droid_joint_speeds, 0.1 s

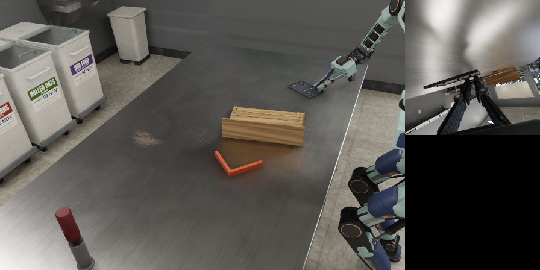R joints 69 69 7 79 48 81 33, 427 -291 30, 52 76 -39, -81 58 4, 11. Torso joints 306. Base. Camera 193 1237 859, 41 -70 -59, -88 -46 -6

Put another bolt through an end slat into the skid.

[0.02, -0.02, 0.01, 0.03, 0.02, -0.02, -0.06, 0.80, 0.000, 0.000, 0.000, 0.00]
